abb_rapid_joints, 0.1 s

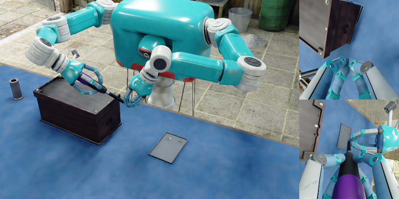R joints 93 28 -62 46 134 -92 -22, 530 -14 263, -40 66 -64, 55 73 41, 22, tips 0 -18 122, 17 0 122, 0 18 122, -18 0 122. L joints 77 52 -57 107 -88 69 -138, 476 77 189, 15 -50 -85, -85 38 -37, 0, tips 0 5 124, 6 0 124, 0 -5 124, -7 0 124. Torso joints 361. Base. Camera 1286 546 837, -75 -36 -56, -43 90 0
T_ROB_R: MoveAbsJ [92.8,27.7,-61.8,45.6,133.7,-92.4,-21.7], vmax, fine, tool0;
T_ROB_R: g_MoveTo 22.3;
T_ROB_R: Set_thumb [0.0,-17.9,121.7];
T_ROB_R: Set_index [17.5,0.0,122.2];
T_ROB_R: Set_middle [0.0,17.7,122.4];
T_ROB_R: Set_ring [-17.5,0.0,122.3];
T_ROB_L: MoveAbsJ [77.4,51.6,-56.8,107.1,-88.4,69.2,-138.5], vmax, fine, tool0;
T_ROB_L: g_MoveTo 0.0;
T_ROB_L: Set_thumb [0.0,4.9,124.3];
T_ROB_L: Set_index [6.1,0.0,123.8];
T_ROB_L: Set_middle [0.0,-5.0,123.6];
T_ROB_L: Set_ring [-6.6,0.0,124.1];
Set_torso [361.2];
Set_base [0.0,0.0,0.0];

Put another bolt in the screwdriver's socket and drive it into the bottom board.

T_ROB_R: MoveAbsJ [92.9,27.8,-62.1,45.9,134.1,-91.9,-17.8], vmax, fine, tool0;
T_ROB_R: g_MoveTo 7.5;
T_ROB_R: Set_thumb [0.0,6.1,106.7];
T_ROB_R: Set_index [-13.5,-6.0,101.2];
T_ROB_R: Set_middle [-3.0,-14.3,99.4];
T_ROB_R: Set_ring [16.5,-5.0,96.3];
T_ROB_L: Set_thumb [0.0,-12.8,112.3];
T_ROB_L: Set_index [-17.2,0.0,107.6];
T_ROB_L: Set_middle [0.0,17.0,107.5];
T_ROB_L: Set_ring [17.3,0.0,107.2];
Set_base [0.1,0.0,0.0];
